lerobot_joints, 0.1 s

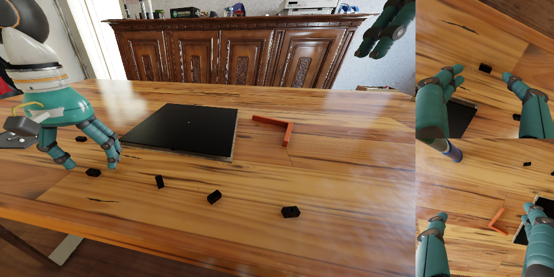R joints 89 92 -59 116 103 -93 -43, 420 -327 998, 0 0 -100, 0 100 0, 126, tips 0 -75 146, 12 74 147, -12 74 147. L joints 61 60 -48 111 -110 92 153, 443 224 797, 0 0 -100, -7 100 0, 68, tips 0 40 148, 12 -45 149, -12 -45 150. Torso joints 442. Base. Camera 193 -6 1001, 84 -6 -54, -7 -100 0
{"right_j1.pos": 89.2, "right_j2.pos": 92.0, "right_j3.pos": -58.9, "right_j4.pos": 115.8, "right_j5.pos": 103.3, "right_j6.pos": -92.6, "right_j7.pos": -43.1, "right_grip.pos": 100, "right_thumb_x.pos": 0.0, "right_thumb_y.pos": -74.9, "right_thumb_z.pos": 145.6, "right_index_x.pos": 11.5, "right_index_y.pos": 73.7, "right_index_z.pos": 146.7, "right_middle_x.pos": -11.5, "right_middle_y.pos": 73.7, "right_middle_z.pos": 146.7, "left_j1.pos": 61.2, "left_j2.pos": 59.5, "left_j3.pos": -48.5, "left_j4.pos": 110.5, "left_j5.pos": -110.0, "left_j6.pos": 92.4, "left_j7.pos": 152.6, "left_grip.pos": 54, "left_thumb_x.pos": 0.0, "left_thumb_y.pos": 39.8, "left_thumb_z.pos": 148.2, "left_index_x.pos": 11.5, "left_index_y.pos": -45.0, "left_index_z.pos": 149.4, "left_middle_x.pos": -11.5, "left_middle_y.pos": -45.0, "left_middle_z.pos": 149.7, "t1.pos": 441.9, "forward.pos": 0.0, "left.pos": 0.0, "turn_left.pos": 0.0}

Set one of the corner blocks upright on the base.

{"right_j1.pos": 89.1, "right_j2.pos": 92.0, "right_j3.pos": -58.9, "right_j4.pos": 115.9, "right_j5.pos": 103.3, "right_j6.pos": -92.5, "right_j7.pos": -43.0, "right_grip.pos": 100, "right_thumb_x.pos": 0.0, "right_thumb_y.pos": -74.9, "right_thumb_z.pos": 145.6, "right_index_x.pos": 11.5, "right_index_y.pos": 73.6, "right_index_z.pos": 146.8, "right_middle_x.pos": -11.5, "right_middle_y.pos": 73.6, "right_middle_z.pos": 146.8, "left_j1.pos": 60.9, "left_j2.pos": 59.3, "left_j3.pos": -48.8, "left_j4.pos": 110.2, "left_j5.pos": -110.5, "left_j6.pos": 91.9, "left_j7.pos": 151.9, "left_grip.pos": 34, "left_thumb_x.pos": 0.0, "left_thumb_y.pos": 25.8, "left_thumb_z.pos": 143.2, "left_index_x.pos": 11.5, "left_index_y.pos": -31.0, "left_index_z.pos": 145.4, "left_middle_x.pos": -11.5, "left_middle_y.pos": -31.0, "left_middle_z.pos": 145.7, "t1.pos": 441.9, "forward.pos": 0.1, "left.pos": -0.2, "turn_left.pos": 0.0}
